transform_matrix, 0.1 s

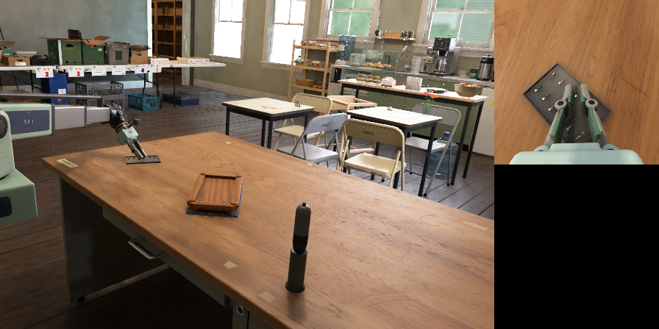R 764 434 31, 23 -64 -73, -94 -35 0, 11. Base. Camera -147 -1109 578, 68 66 -31, 71 -70 6
matrix: 0.253 -0.939 0.234 0.764 -0.684 -0.345 -0.643 0.434 0.684 0.003 -0.729 0.031; gripper: 0.011
base: 0.000 0.000 0.000

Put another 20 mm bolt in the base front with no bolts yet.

matrix: 0.204 -0.939 0.277 0.764 -0.543 -0.344 -0.766 0.438 0.815 0.006 -0.580 0.031
